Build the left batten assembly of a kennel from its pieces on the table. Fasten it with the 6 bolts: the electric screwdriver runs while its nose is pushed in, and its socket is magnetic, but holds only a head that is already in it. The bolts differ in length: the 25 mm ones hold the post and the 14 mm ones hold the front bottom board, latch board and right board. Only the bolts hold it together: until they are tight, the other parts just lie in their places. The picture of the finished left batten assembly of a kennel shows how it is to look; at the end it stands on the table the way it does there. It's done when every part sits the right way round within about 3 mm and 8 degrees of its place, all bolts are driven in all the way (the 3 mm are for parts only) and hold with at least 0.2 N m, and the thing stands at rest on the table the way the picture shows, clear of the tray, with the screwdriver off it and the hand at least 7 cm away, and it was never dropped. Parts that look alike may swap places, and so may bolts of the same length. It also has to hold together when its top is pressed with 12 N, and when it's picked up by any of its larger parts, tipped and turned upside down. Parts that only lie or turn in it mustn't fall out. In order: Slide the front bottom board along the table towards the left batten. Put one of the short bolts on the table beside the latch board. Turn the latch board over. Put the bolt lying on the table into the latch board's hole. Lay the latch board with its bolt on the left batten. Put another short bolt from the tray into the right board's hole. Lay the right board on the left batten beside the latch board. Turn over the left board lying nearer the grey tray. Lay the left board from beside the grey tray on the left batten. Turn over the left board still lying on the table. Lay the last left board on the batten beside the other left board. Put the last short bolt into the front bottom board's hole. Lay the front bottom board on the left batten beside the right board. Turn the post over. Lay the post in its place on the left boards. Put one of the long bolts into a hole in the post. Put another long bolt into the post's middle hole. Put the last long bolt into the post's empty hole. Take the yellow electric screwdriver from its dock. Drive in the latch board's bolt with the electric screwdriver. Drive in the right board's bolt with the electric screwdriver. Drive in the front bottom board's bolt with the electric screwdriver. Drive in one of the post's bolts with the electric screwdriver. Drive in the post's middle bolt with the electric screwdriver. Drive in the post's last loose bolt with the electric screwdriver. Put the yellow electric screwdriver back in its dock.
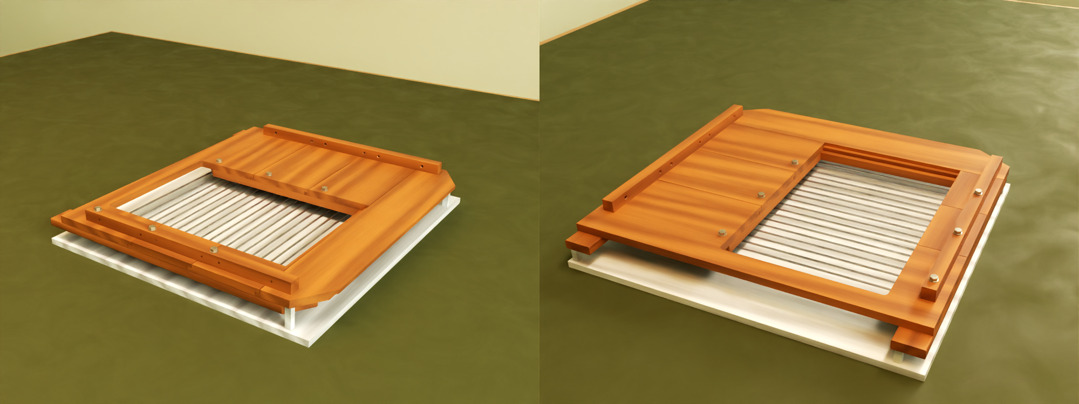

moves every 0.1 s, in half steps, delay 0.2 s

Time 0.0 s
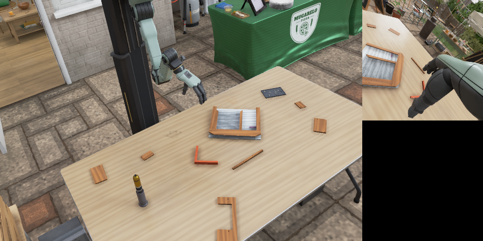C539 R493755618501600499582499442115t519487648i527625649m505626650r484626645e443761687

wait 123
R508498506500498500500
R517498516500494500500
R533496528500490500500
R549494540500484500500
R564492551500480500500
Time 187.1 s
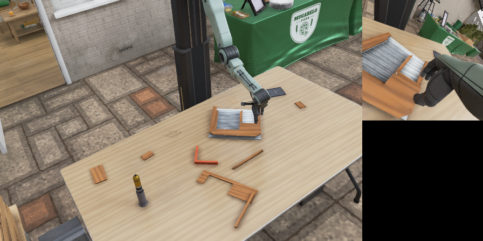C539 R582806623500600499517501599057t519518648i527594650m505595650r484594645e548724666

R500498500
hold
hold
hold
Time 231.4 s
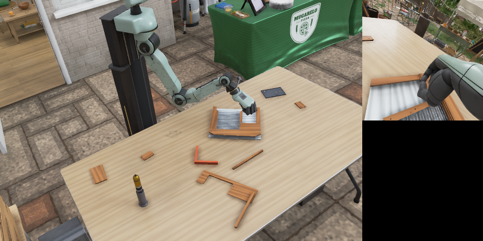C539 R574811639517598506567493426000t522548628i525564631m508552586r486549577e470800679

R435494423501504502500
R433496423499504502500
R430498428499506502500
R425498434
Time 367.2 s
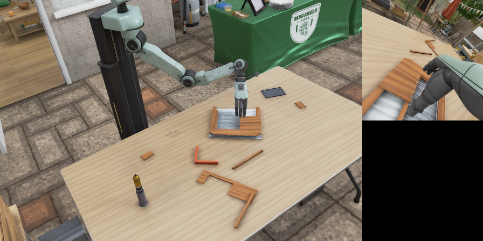C539 R566802642500600499485499401115t520488648i527625649m505624650r484621646e486772689

hold
Rt500501501i500496501m500498500r500498500
R512508499498500501500t500505501i500493501m500495500r500495500
R526520495t500507501i500492501m500492500r500492500
R537532492496500501500t500509501i500492500m500490500r500490500
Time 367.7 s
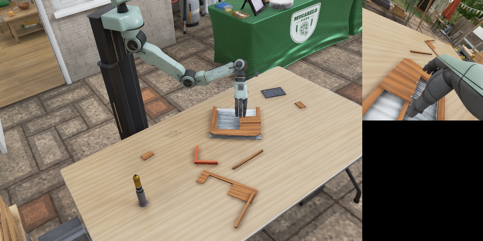C539 R567802642500600499485499401115t520489648i527622650m505625650r484625645e486772689

R545542490494498500500t500510500i500492500m500489500r500490500
R542544493494498500500t500510500i500491500m500489500r500490500
R530540496t500510500i500490500m500490500r500490500
R518534497t500510500i500490500m500490500r500489500
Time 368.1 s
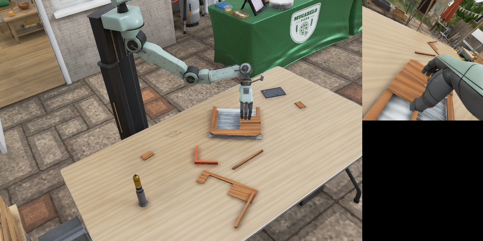C539 R574809640499600496485496401095t520499649i527612650m505614650r484614645e491766689

R508530498t500511500i500490500m500489500r500489500
R502524499t500510500i500496500m500495500r500495500
R498520501t500502500i500496500m500495500r500495500
R498516501t500502500i501495500m500495500r500495500
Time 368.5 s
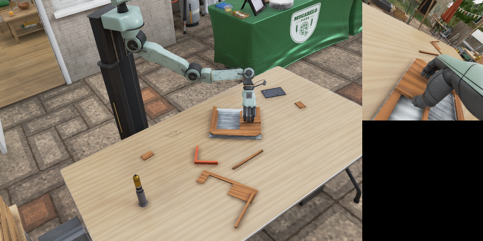C539 R578817639499600494486494401069t520512649i527599650m505600650r484600645e495761689

R500510500t500503500
hold
Rt500501500i500498500r500497500
Rt500505499i499496499m500498499r500494500
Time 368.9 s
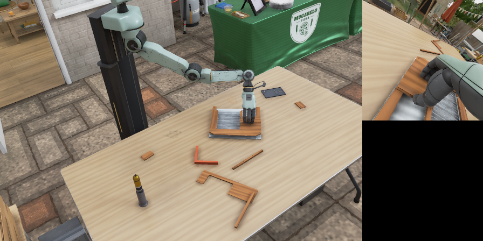C539 R578820639499600494486494401057t520517649i528593650m505594650r484594645e495761689

Rr500495500
Rt500506499i500495499m500496499r500495500
Rt500505500i500496500m500496500
Rt500506500i500495500m500496500
Rt500505500r500498500
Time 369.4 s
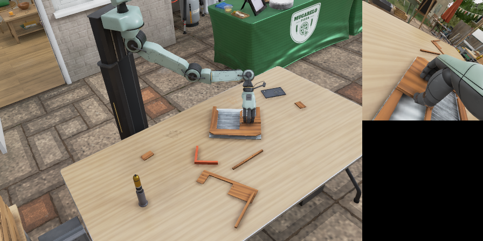C539 R578820639499600494486494401051t520521648i527590649m505592649r484588645e494761689

Rt500506499i500496499m500496499
Rt500507499
Rt501508498i500496499
Rt501510498i500495499m500495499
Rt501511498
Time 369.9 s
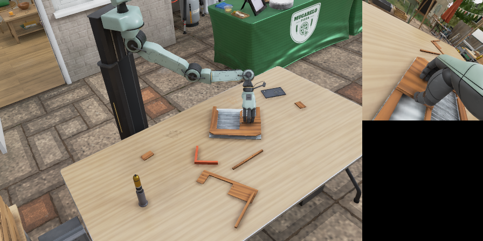C539 R578820639499600494486494401047t520523648i527587649m505591650r484585645e494761689

Rt501512498i500494499
R500504500500500500500t501513498i500493499m500494499
Rt501514498
Rt501515498i500492499
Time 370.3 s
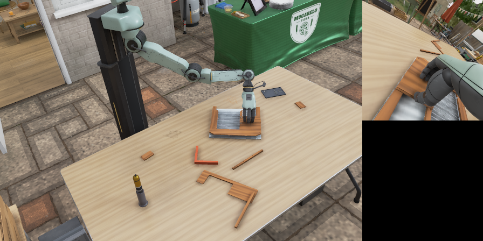C539 R578820639499600494486494401047t520523648i527587649m505591650r484585645e494761689

Rt501516498m500493499
Rt501517497i500491499
R500504500i500491498
R500502500
hold
R500498500
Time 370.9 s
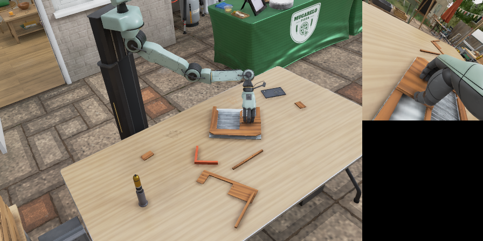C539 R578820639499600494486494401046t520523649i527587650m505591650r484585645e495761689

R500494500
R500492500
R500490500
R500492500
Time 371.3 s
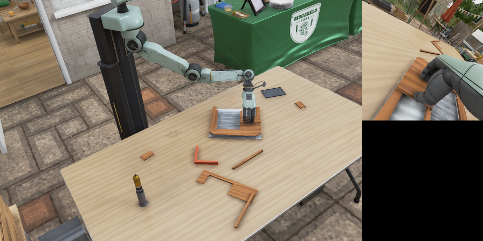C539 R578820639499600494486494401046t520523649i527587650m505591650r484585645e494761689

R500496500
hold
R500498500
hold
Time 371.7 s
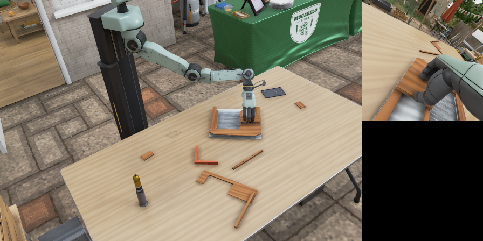C539 R578818640499600494486494401046t519523649i527587650m505591650r484585645e494761689

hold
hold
hold
hold
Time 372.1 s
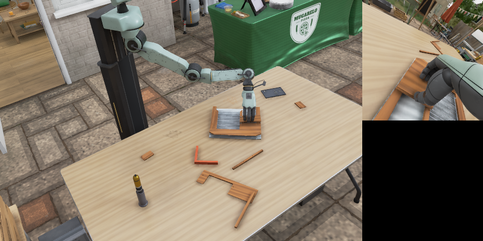C539 R578818640499600494486494401046t519523649i527587650m505591650r484585645e494761689

hold
hold
hold
hold
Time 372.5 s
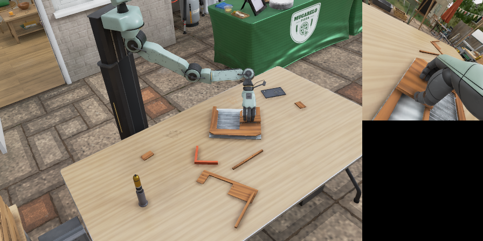C539 R578818640499600494486494401046t519523649i527587650m505591650r484585645e494761689

hold
hold
hold
hold
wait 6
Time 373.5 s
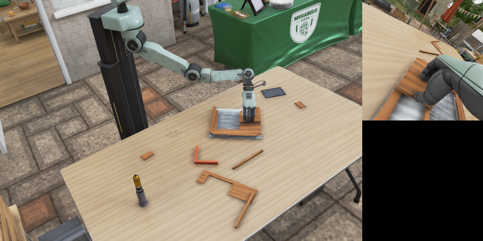C539 R578818640499600494486494401046t519523649i527587650m505591650r484585645e494761689

hold
hold
hold
hold
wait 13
